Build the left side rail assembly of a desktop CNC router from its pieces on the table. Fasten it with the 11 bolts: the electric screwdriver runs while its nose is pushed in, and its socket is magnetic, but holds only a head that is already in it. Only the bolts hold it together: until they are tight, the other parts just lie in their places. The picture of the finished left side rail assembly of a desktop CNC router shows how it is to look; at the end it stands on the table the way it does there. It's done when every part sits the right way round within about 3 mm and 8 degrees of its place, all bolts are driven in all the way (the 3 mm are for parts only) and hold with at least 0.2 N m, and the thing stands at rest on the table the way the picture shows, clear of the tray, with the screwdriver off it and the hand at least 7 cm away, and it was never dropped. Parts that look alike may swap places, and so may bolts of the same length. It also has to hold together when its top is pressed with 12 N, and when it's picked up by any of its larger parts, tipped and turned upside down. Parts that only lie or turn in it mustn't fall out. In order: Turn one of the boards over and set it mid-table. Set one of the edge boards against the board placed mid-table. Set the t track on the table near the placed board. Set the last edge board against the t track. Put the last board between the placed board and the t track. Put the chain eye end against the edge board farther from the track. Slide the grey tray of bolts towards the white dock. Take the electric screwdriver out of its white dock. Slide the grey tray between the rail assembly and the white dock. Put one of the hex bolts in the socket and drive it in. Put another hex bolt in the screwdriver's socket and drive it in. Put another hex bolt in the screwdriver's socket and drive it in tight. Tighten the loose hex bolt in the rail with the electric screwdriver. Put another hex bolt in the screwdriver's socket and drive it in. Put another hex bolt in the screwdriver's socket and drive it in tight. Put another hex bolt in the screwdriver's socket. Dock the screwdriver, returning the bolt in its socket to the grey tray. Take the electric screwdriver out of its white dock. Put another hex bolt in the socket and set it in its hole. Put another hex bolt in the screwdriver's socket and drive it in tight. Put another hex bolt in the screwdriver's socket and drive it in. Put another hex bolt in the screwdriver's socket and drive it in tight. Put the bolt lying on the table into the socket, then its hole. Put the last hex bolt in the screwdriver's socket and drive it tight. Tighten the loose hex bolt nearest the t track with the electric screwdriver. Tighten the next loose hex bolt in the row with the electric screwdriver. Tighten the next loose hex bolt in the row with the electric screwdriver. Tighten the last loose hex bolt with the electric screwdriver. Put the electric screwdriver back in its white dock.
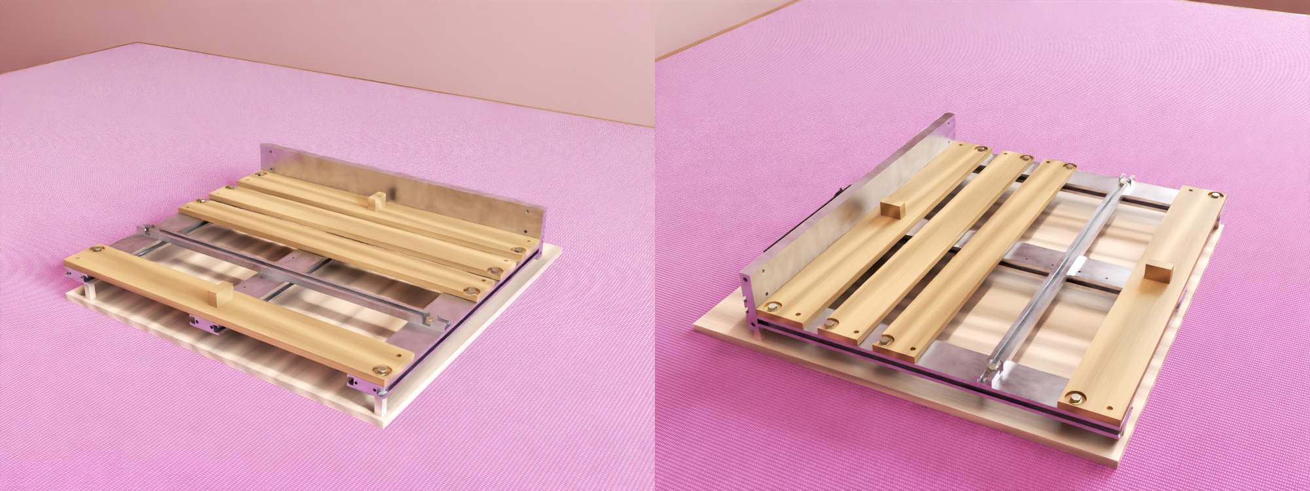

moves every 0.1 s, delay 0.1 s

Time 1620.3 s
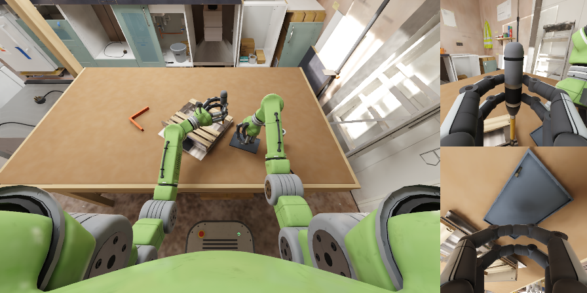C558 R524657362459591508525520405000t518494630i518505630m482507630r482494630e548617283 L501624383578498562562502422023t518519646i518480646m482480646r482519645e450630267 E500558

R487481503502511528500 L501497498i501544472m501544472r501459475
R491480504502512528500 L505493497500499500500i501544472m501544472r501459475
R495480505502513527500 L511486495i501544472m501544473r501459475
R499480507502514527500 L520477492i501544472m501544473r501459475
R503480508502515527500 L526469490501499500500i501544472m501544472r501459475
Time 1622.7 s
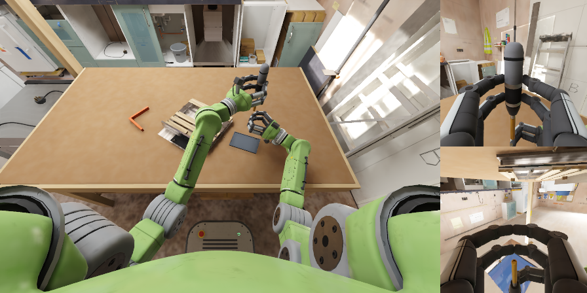C558 R535631375425490566434500425000t518494630i518505630m482507630r482494630e555631262 L534589371575497566566502425023t518519646i518480646m482480646r482519645e459619266 E500558

Li501544472m501544473r501459475
Li501544472m501544473r501459475
Li501544472m501544472r501459475
Li501544472m501544472r501459475
Li501544472m501544472r501459475
Li501544472m501544473r501459475
Li501544472m501544473r501459475
Li501544472m501544472r501459475
Li501544472m501544472r501459475
Li501544472m501544472r501459475
Li501544472m501544473r501459475
Li501544472m501544473r501459475
Li501544472m501544472r501459475
Li501544472m501544472r501459475
Li501544472m501544472r501459475
Li501544472m501544473r501459475
Li501544472m501544473r501459475
Li501544472m501544472r501459475
L499501499i501544472m501544472r501459475
L498504500i501544472m501544472r501459475
L498506501i501544472m501544473r501459475
L499507500i501544472m501544473r501459475
L499506499i501544472m501544472r501459475
L499505499i501544472m501544472r501459475
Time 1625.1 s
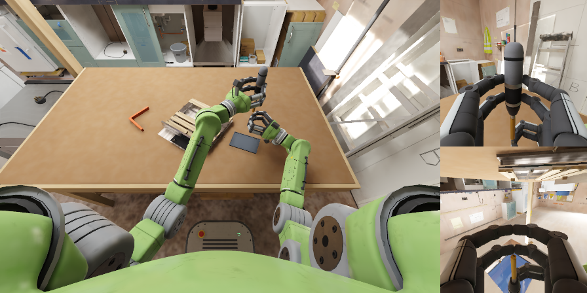C558 R535631375425490566434500425000t518494630i518505630m482507630r482494630e555631262 L534592372575497566567502425023t518519646i518480646m482480646r482519645e459620266 E500558

L499505499i501544472m501544472r501459475
L499505499i501544472m501544473r501459475
L499505498i501544472m501544473r501459475
L500506498i501544472m501544473r501459475
L500506499t499470484i501544472m501544472r501459475
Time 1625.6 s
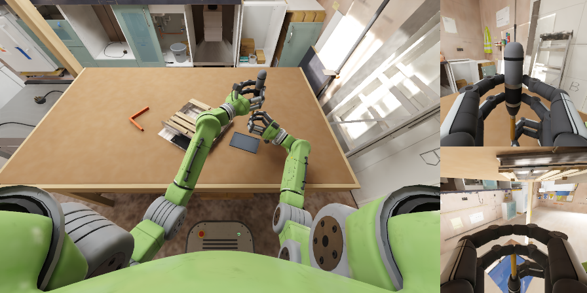C558 R535631375425490566434500425000t518494630i518505630m482507630r482494630e555631262 L534595372575497566567502425023t518519646i518480646m482480646r482519645e459621265 E500558

L499504499i501544472m501544472r501459475
L499504499i501544472m501544472r501459475
L499504499i501544472m501544473r501459475
Li501544472m501544473r501459475
L498503498i501544472m501544472r501459475
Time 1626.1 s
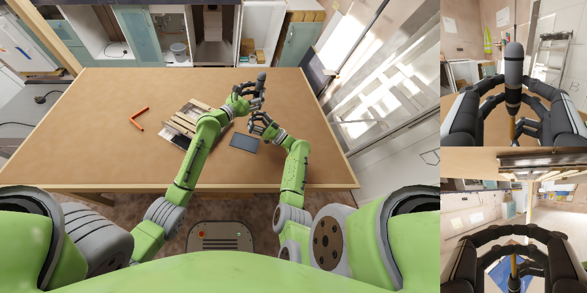C558 R535631375425490566434500425000t518494630i518505630m482507630r482494630e555632262 L534596372575497566566502425023t518519646i518480646m482480646r482519645e458622265 E500558

L499503497i501544472m501544472r501459475
Li501544472m501544472r501459475
L501503498i501544472m501544472r501459475
L501503499i501544472m501544472r501459475
Li501544472m501544472r501459475
